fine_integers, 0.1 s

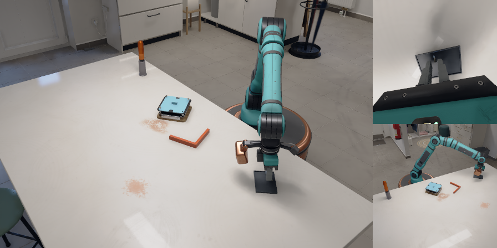R 392 769 789, -9 3 -100, 35 94 -1, 15. Base. Camera 948 1628 1691, -22 -79 -57, -96 27 0
39192,76882,78947,-5399,-30005,-157,1533,0,0,0

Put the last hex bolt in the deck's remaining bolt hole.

39222,76917,78854,-5122,-30048,-142,1533,4,-12,-1
